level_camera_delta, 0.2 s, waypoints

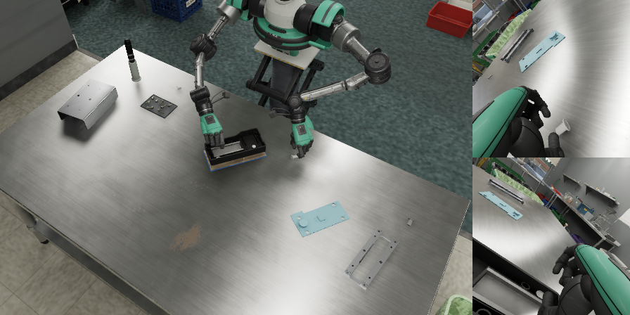R -72 1249 1080, 15 93 -32, 32 -36 -88, 18, tips 17 24 107, 17 70 107, 6 43 74, -10 40 66, -21 39 59. L 243 1319 1107, -2 100 -1, -32 0 95, 14, tips 17 -26 106, 17 -68 108, 7 -44 74, -10 -40 66, -21 -39 60. Base. Camera 1349, 0 77 63, 100 1 0

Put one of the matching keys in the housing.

R500500500500500500501t500499499i500499500m500500500r500500500l500500499 L501520501500497500499t500500500i499500500m500500500r500500499l499500499
